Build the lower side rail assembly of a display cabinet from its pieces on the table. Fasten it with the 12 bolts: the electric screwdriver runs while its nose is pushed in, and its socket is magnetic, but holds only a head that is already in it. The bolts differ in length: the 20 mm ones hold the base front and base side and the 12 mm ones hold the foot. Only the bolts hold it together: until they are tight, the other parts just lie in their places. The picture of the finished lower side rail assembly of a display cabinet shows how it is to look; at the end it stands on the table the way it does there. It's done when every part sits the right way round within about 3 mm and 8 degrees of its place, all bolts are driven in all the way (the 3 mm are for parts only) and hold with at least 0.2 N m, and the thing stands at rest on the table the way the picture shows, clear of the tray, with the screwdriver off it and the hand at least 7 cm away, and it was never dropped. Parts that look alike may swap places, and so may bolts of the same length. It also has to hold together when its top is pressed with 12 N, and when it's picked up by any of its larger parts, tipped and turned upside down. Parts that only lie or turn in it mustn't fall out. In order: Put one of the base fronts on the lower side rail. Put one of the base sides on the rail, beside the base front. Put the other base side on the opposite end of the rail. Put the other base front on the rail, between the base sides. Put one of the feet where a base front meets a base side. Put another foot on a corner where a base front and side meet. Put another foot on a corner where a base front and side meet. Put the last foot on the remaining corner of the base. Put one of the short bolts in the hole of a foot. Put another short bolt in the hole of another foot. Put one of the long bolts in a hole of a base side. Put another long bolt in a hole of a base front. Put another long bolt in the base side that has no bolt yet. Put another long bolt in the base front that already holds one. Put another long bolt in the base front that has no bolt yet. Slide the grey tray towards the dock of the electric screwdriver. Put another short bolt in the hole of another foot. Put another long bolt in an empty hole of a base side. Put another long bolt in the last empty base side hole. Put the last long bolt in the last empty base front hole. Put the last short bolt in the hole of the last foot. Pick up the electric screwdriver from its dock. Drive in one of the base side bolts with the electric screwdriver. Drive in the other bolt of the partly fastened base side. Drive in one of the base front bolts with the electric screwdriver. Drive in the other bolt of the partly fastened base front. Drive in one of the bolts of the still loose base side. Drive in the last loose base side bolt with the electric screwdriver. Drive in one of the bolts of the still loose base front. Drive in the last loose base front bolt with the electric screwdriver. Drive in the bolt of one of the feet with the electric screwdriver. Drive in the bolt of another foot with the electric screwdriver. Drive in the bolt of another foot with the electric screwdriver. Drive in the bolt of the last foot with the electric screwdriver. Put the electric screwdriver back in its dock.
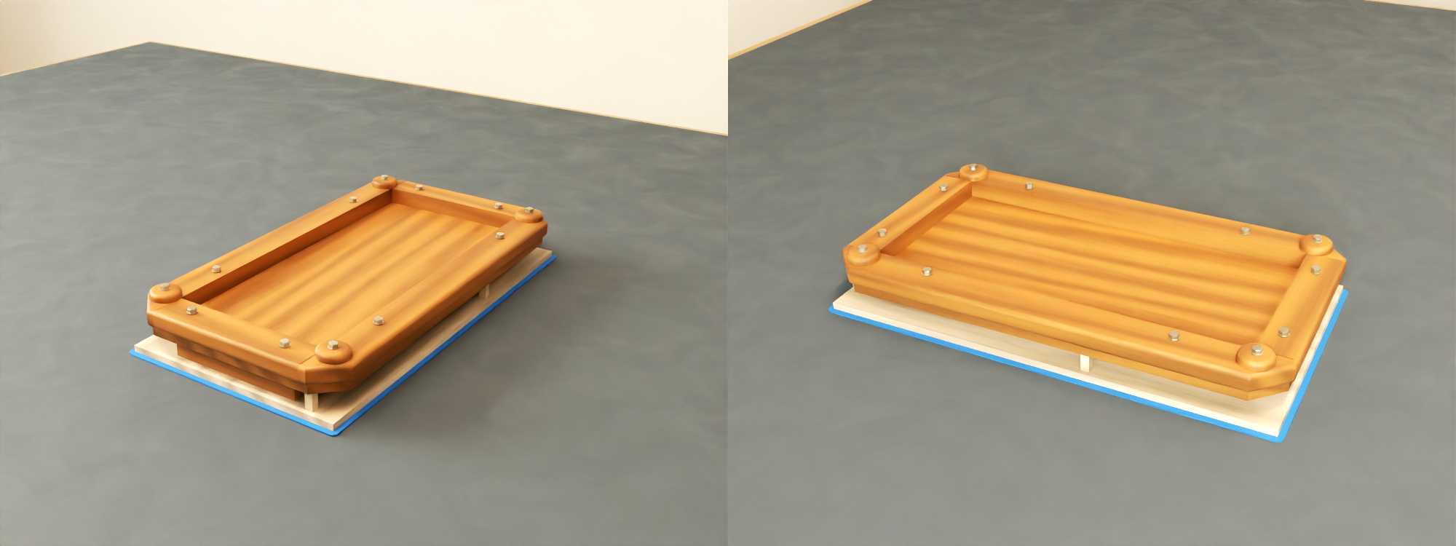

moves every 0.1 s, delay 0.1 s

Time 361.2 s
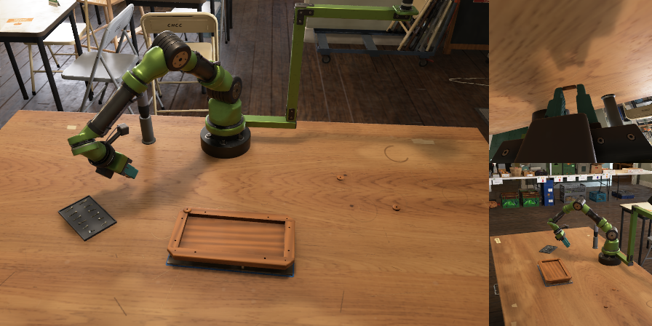C537 R421694489526583550412500547021e457601495

R523498453490494505500
R523498453490494504500
R523498453490493504500
R523498453490493504500
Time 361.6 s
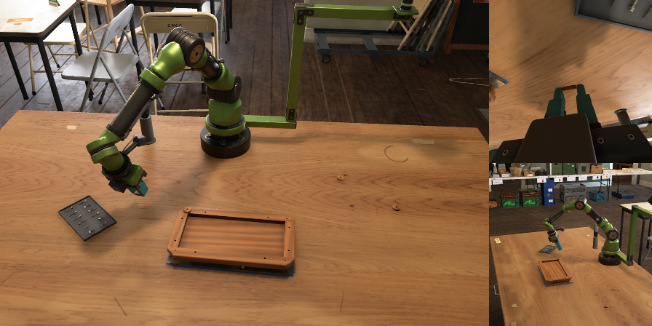C537 R433693466514592537407500536021e468598493

R523498453490493504500
R523497452489493504500
R524497452489493503500
R524497452489493503500
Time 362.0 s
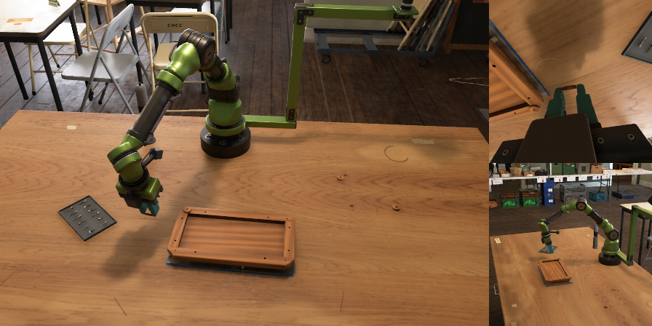C537 R443692447507597525404500527021e473598492

R524497452489493503500
R524497452489493502500
R522498455490493502500
R519499461491494502500
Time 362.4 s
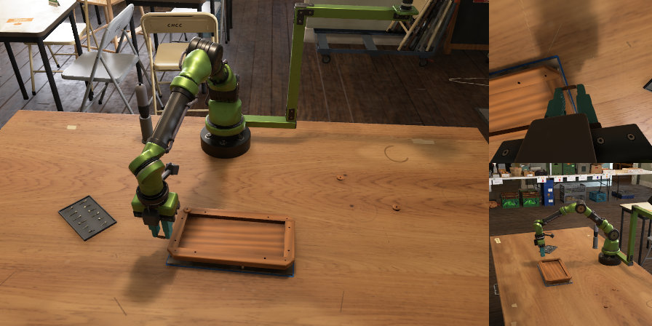C537 R454690426501600509401500516021e478601488

R514503471493496501500
R509511484496498500500
R504513493498499500500
R501511499
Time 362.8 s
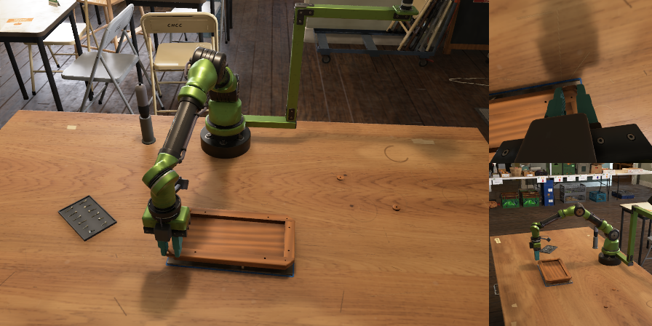C537 R460694416500600501401500511021e480606484

R500507501
R499505501
R500503502
R500501503
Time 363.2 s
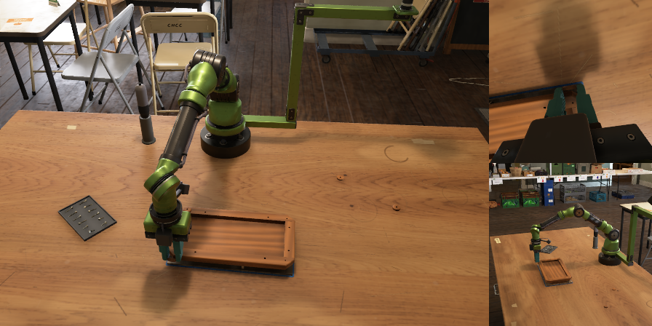C537 R460696416500600501401500511021e480607483

R501500503
R501500504
R501500505
R500500504
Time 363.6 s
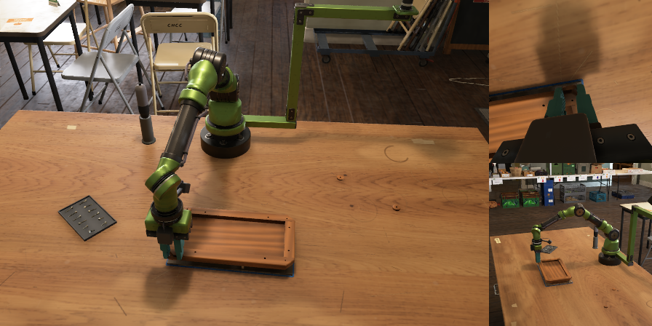C537 R460696418500600501401500511021e481605484

R500500503
R500499503
R501499504
R501499504
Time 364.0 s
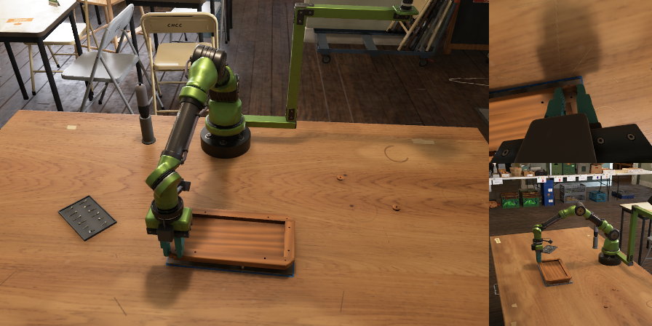C537 R460696419500600501401500511021e481604485

R501499504
R500499504
R500500504
R500501505
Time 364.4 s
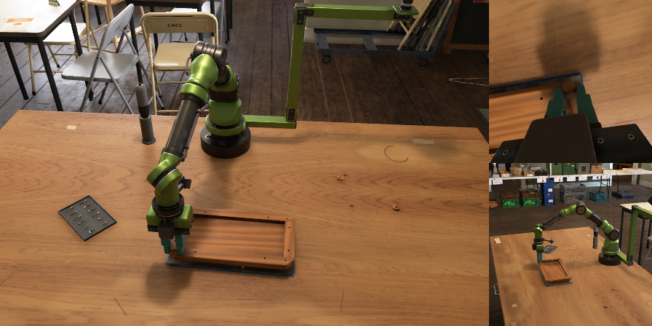C537 R461696421500600500401500511021e481603486

R501501505
R501501504
R501501504
R500501504
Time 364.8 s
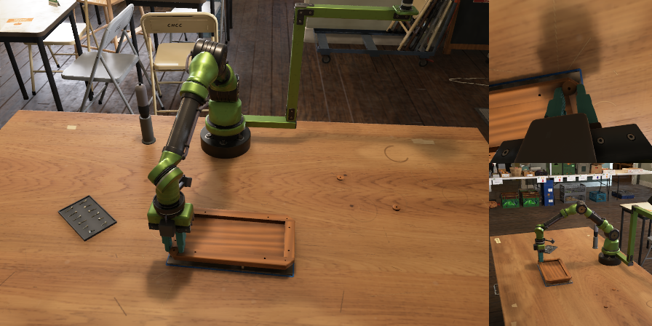C537 R461696423500600501401500511021e481601487

R500501503
R500500502
hold
R500499500
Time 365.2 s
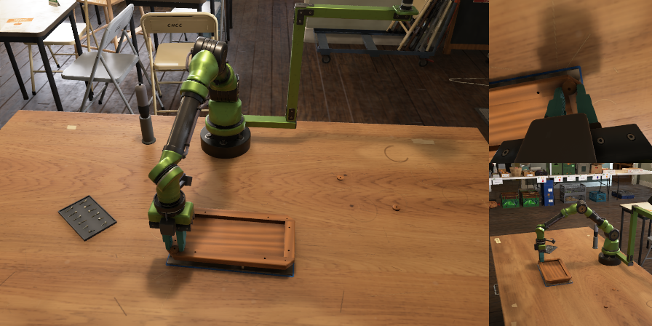C537 R461696424500600501401500511021e481601488

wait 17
R501500500
R501501500
R500502500
hold
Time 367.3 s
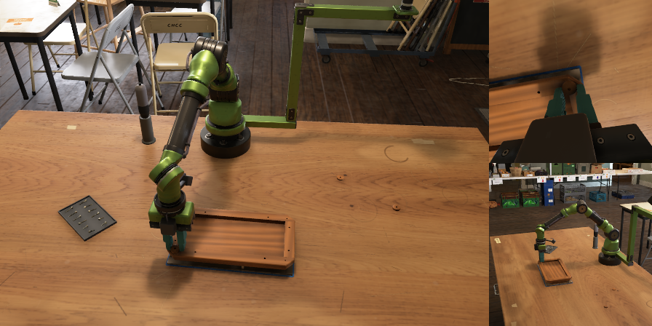C537 R461696424500600501401500511021e481601488

hold
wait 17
R500500501
hold
hold
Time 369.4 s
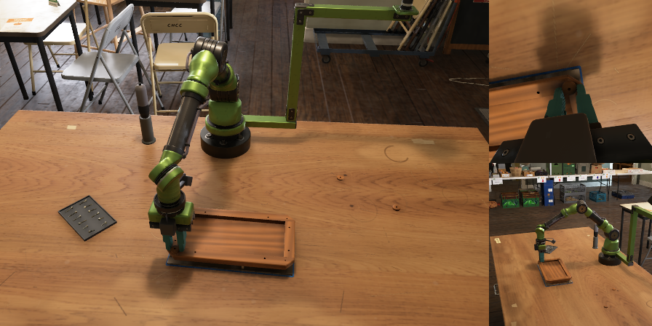C537 R461696424500600501401500511021e481601488

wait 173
R500500500500500500515
R500500500500500500510
hold
hold
hold
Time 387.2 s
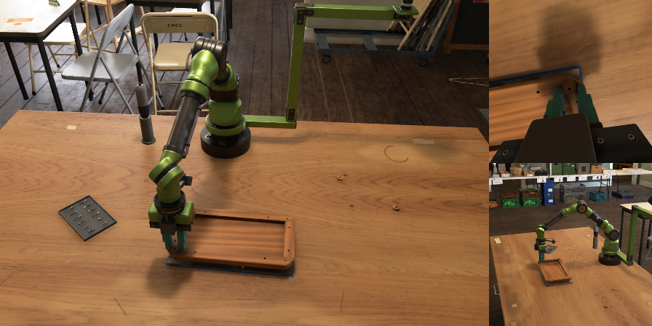C537 R461696424500600501401500511036e481601488

hold
hold
hold
R501496500
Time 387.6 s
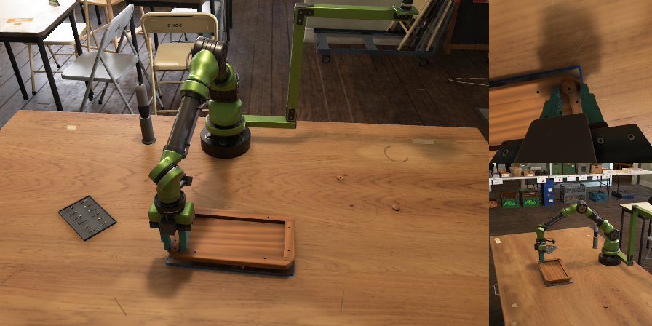C537 R461696424500600501401500511031e481601488

R502487501
R508480505502500500500
R522483515506500499500
R535487522509500499500
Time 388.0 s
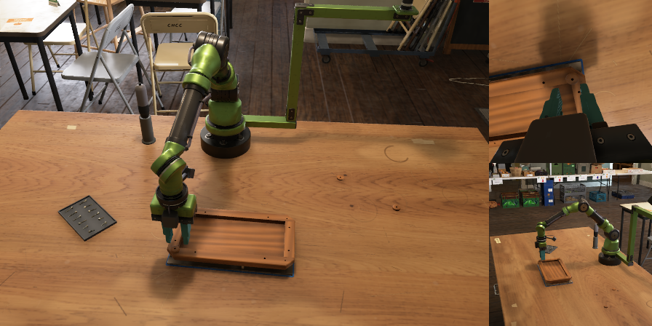C537 R464690426500600503401500511031e482598490

R542490526511500499500
R544492528512500498504
R544493528512500498500e520494507
R545494529512500498500
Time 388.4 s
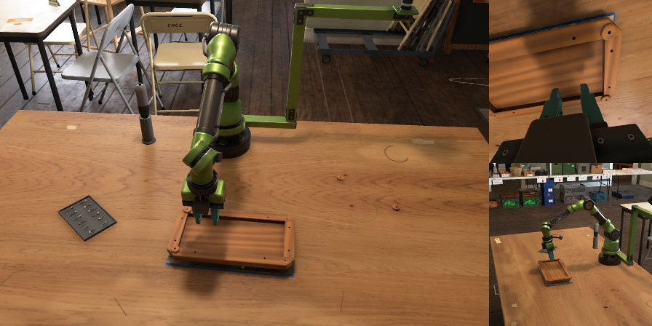C537 R482686438502598519401500511031e490594495

R545495529512500498500
R545497528512500498500
R545499528512500498500
R546501528512500498500
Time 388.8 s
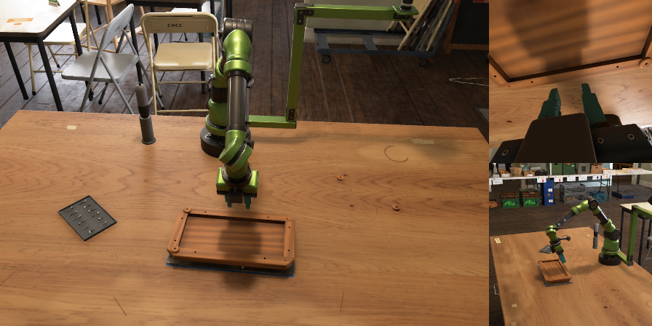C537 R502684451504593537401500511035e497592498

R545502528512500498500
R545502529512500498503
R544502528512500498500
R544502527512500498500
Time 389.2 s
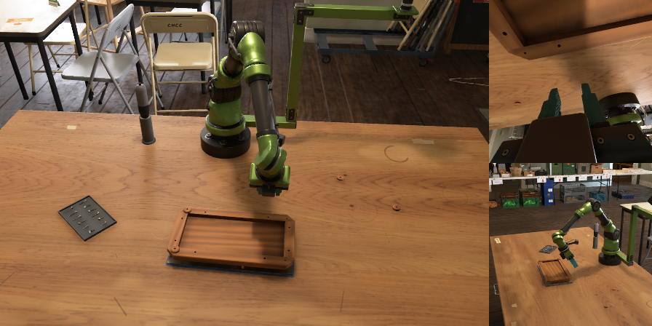C537 R524685466506583555401500511038e505594498

R544502527512500498496
R544503527512500498500
R544505527511500498500
R544507527511500498505
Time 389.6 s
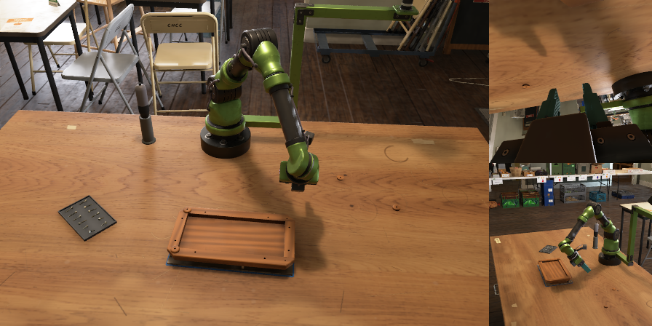C537 R541686477507573568401500510038e510597496

R544509527512501498500
R543510527511501498500
R543511527511500498500
R541511525510500498500
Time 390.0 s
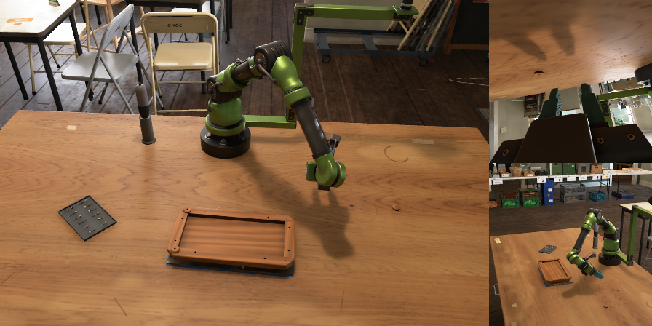C537 R563691492508558581401500510033e522607493

R536510521509501499500
R528508516507501499500
R518506511505500499500
R511503507503500499500
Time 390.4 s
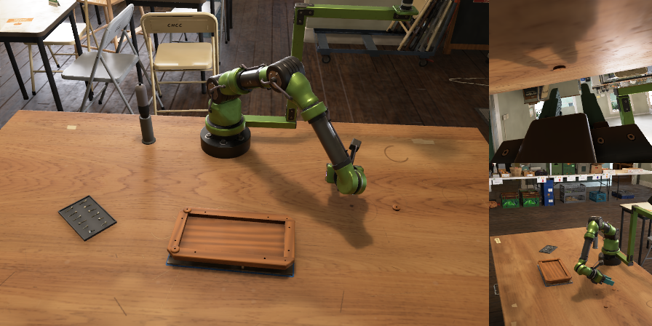C537 R574694499509549587401500511033e527614491

R506502504
R503501501
R501500500
hold
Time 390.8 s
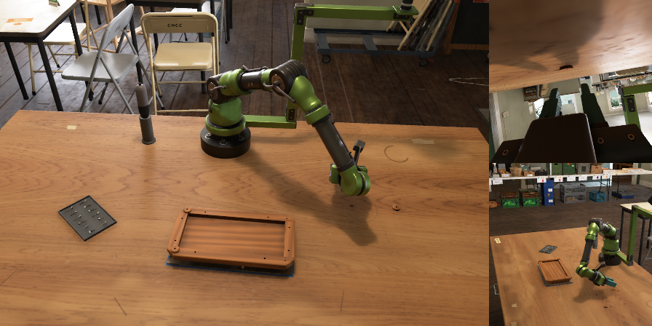C537 R577695501509548587401500511033e529617491

hold
hold
R500500500501500500500
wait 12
R500502500
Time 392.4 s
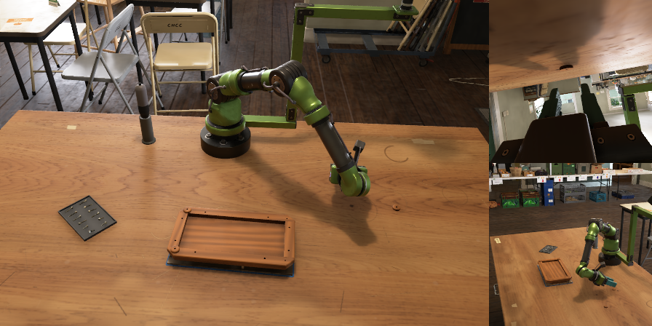C537 R577695501509547588401500511033e529617491

R500507502e505502502
R501511504
R501514505
R500514504
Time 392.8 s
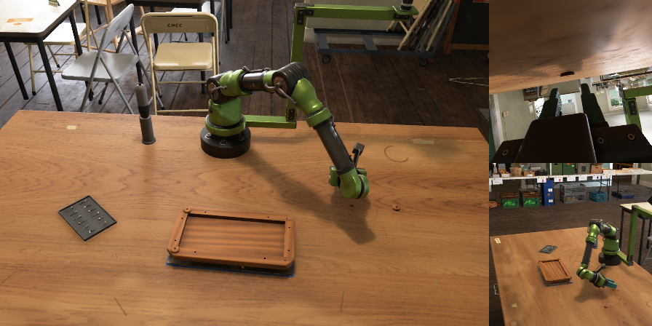C537 R577699502509547588401500511033e531618491

R500511502
R500508501
R500504500
hold
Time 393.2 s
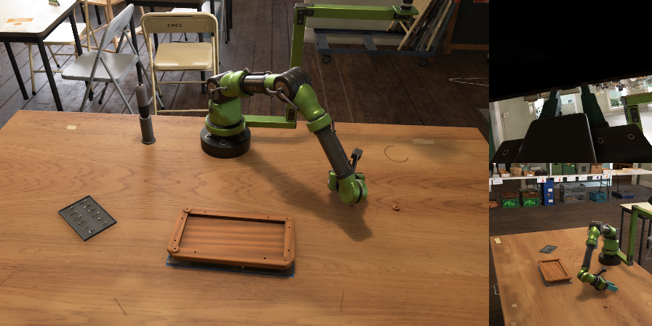C537 R577703503509547588401500511033e532621491

R500501499499500500496
hold
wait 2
R500501500500500500496
hold
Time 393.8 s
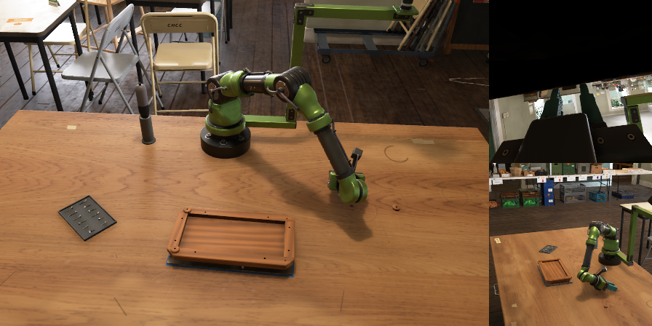C537 R577703503509547588401500511028e532621491

R500501500500500500496
hold
R499501500500500500496
hold
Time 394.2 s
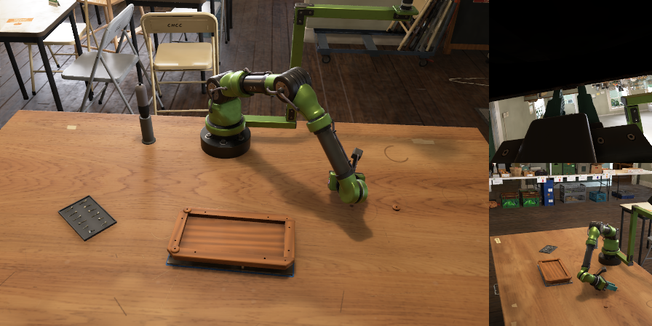C537 R577703503510547588401500511024e532621491

R499501500500500500496
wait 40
R500499500
R499491500499500500500
R498481498
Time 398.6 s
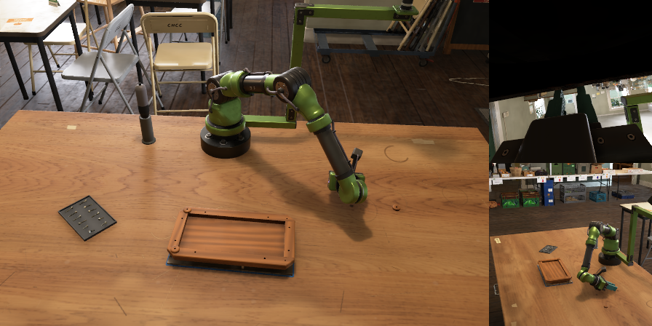C537 R577702503510547588401500511021e532621491

R491482484495500501500
R482488468489500502500
R476493458486500502500
R474496454485499502500
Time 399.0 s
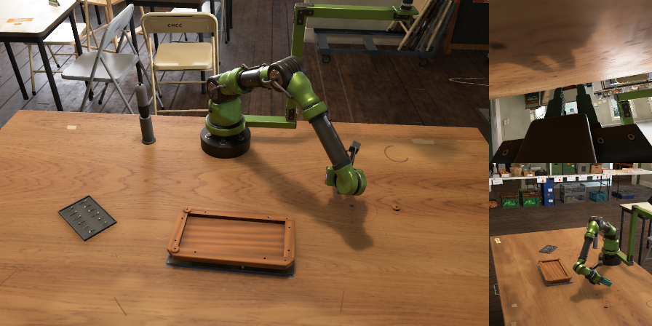C537 R572696493509557582401500511021e528614492

R474497453484499502500
R473497453484500502500
R473498453484500502500
R473498453484500503500
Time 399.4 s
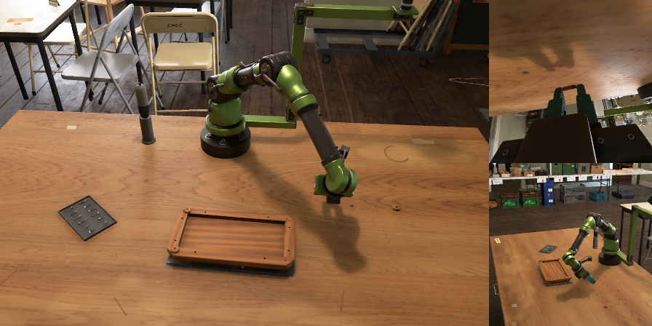C537 R560694472507575566401500511021e522610491

R473497453484500503500
R472497453484500502500
R473497453485500502500
R473496453484500502500
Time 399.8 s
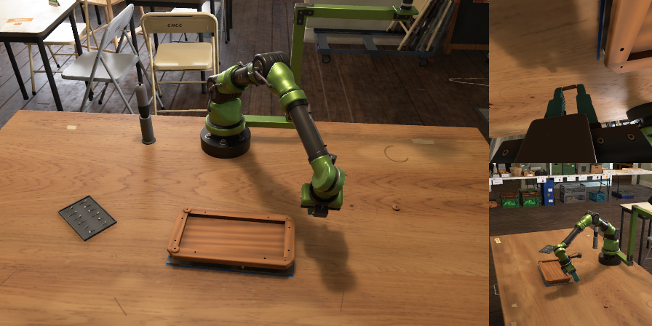C537 R547693447505590543401500511021e517609488

R473496452484500502500
R473495451484500502500
R473496452484500503500
R474496453484500502500
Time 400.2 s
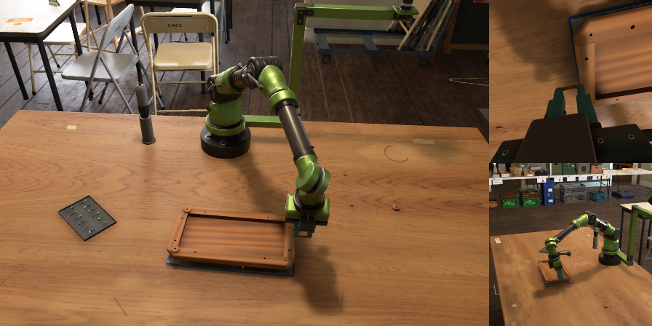C537 R536691426502598520401500511021e513611485

R476497458486499502500
R479499464488500502500
R486506475491500501500
R493513487495500500500
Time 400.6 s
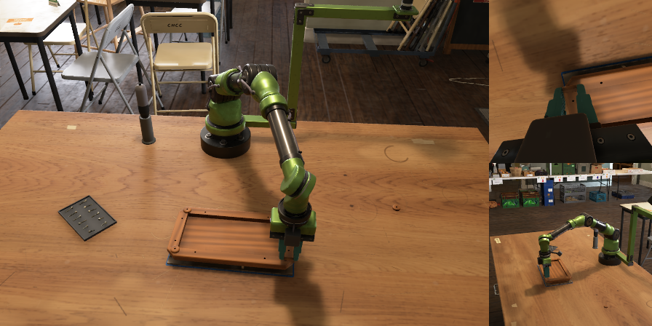C537 R527691410500600502401500510021e510614482

R497513495498500500500
R499510500499500500500
R501507501
R501504501
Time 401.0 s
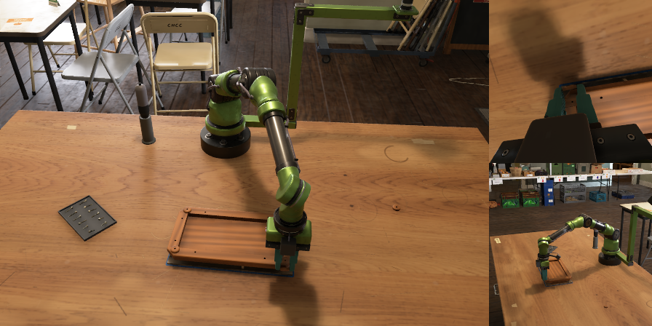C537 R526695409500600500401500510021e510615481

R500503502
R500501503
R501500504
R501500504
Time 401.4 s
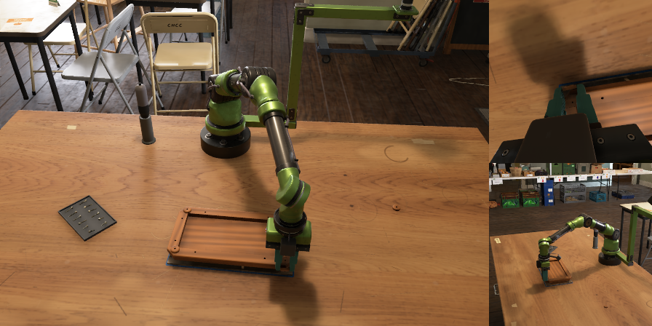C537 R526696410500600500401500510021e510615482

R500500504
R500499504
R501499504
R501500504
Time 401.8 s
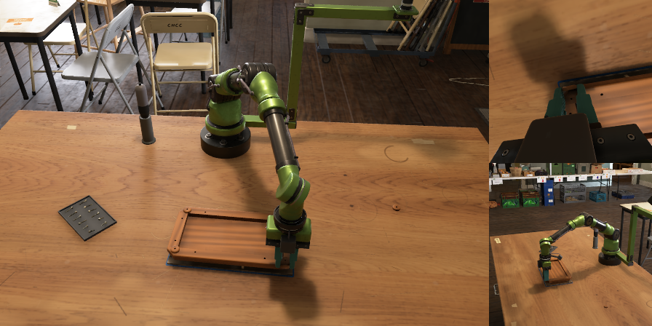C537 R526696411500600499401500510022e510613483

R501500504
R501499504
R501499504
R501499504
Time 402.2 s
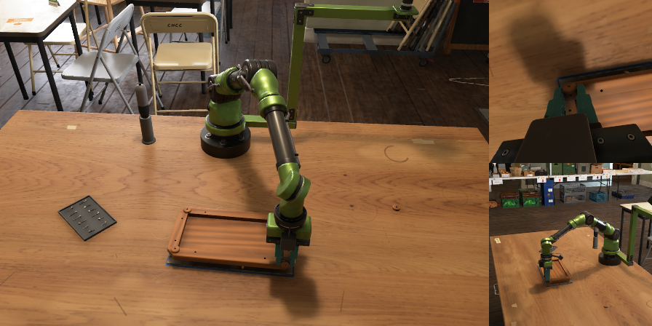C537 R527696413500600499401500510022e510611484

R501500505
R501501505
R500501504e504498503
R500501504
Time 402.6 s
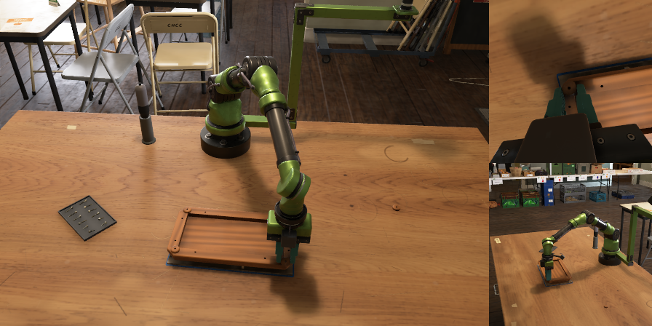C537 R527696415500600500401500510022e511610486

R500501504
R501501504
R501500503
R500499501
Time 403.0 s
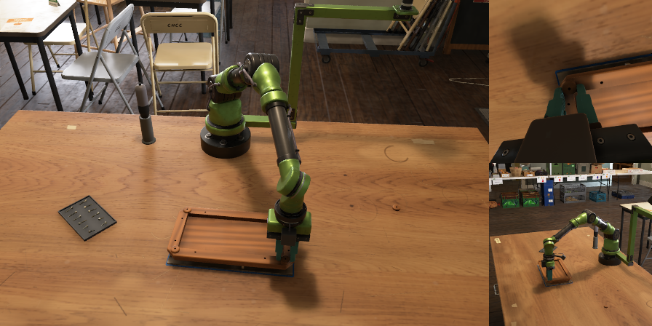C537 R527696417500600500401500510022e512609486

hold
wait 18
R500501500
hold
R500501500
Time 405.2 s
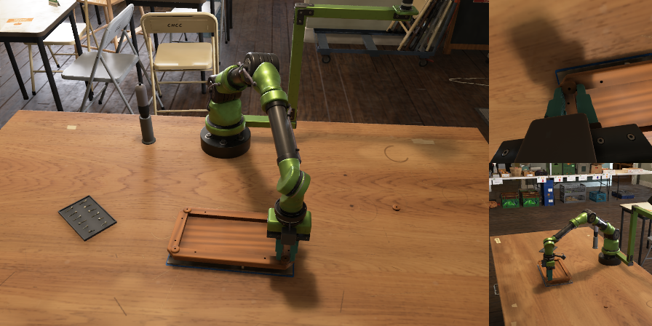C537 R527696417500600500401500510021e512608487

hold
hold
hold
hold
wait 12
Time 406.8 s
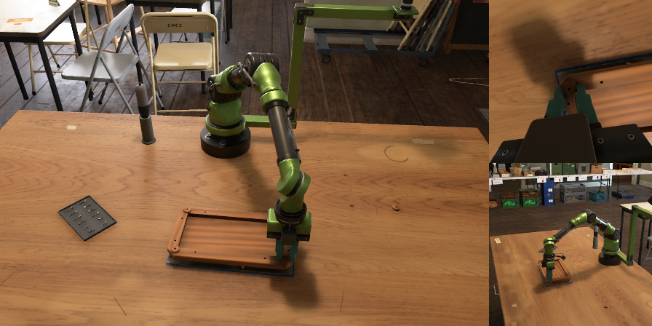C537 R527696417500600500401500510021e512608487

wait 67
R500500500500500500515
R500500500500500500510
hold
hold
hold
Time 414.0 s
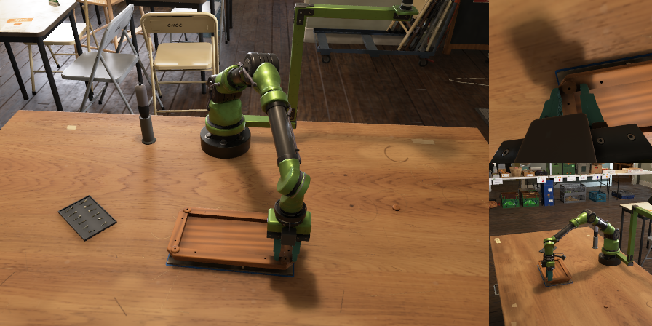C537 R527696417500600500401500510036e512608487

hold
hold
R501494501
R502484501
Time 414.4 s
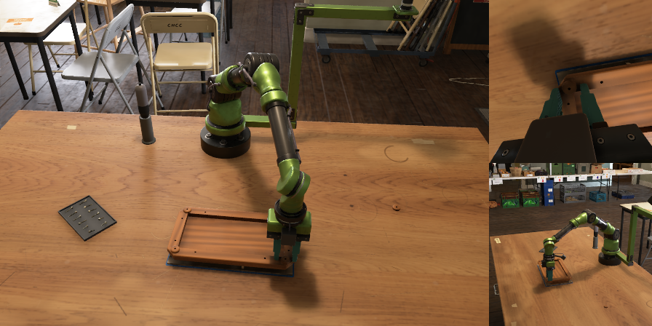C537 R527696417500600500401500510031e512608487

R511484506
R525492515
R537499522
R542502524
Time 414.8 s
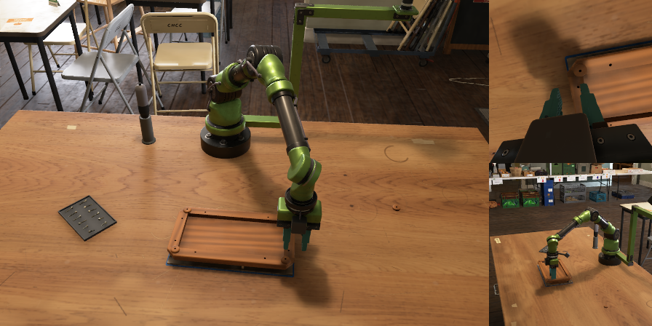C537 R535691421500600499401500510031e514605490

R543504525
R543503525500500500505
R543503525
R543504525
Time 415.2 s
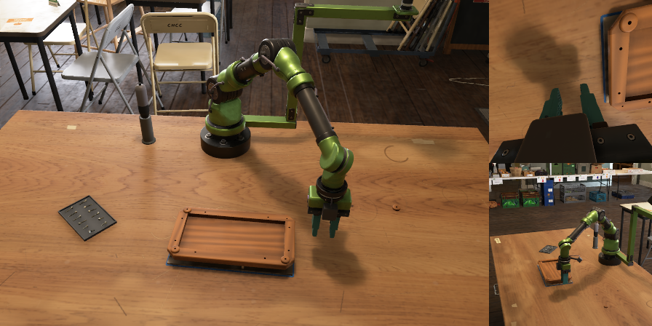C537 R554692433500600499401500510031e522603496

R543505525
R543504524500500500506
R543503524
R543503525500500500497
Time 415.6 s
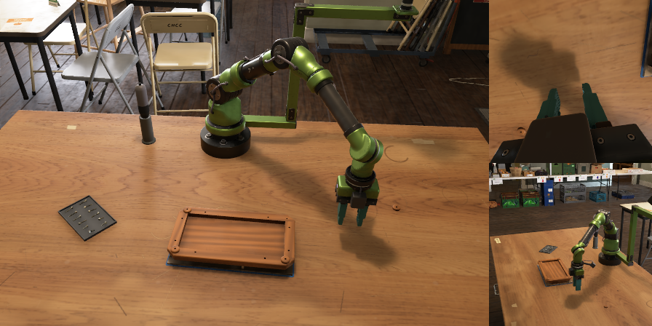C537 R573694445500600499401500510037e530605502

R543504525e514509506
R542504525e510511500
R542504525500500499507e510513498
R542505525e511517497
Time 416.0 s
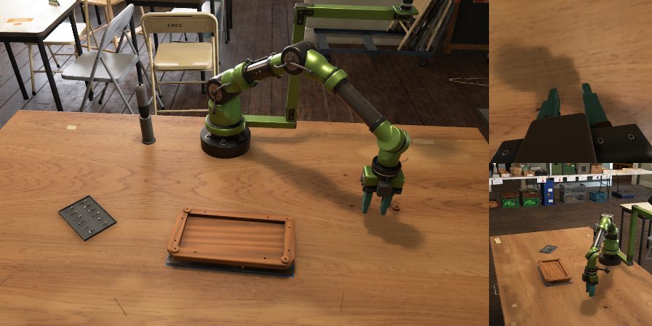C537 R594696458500600499401500510034e538611505

R539504522e512519497
R533503519500500500500
R524503514e511515501
R516502509
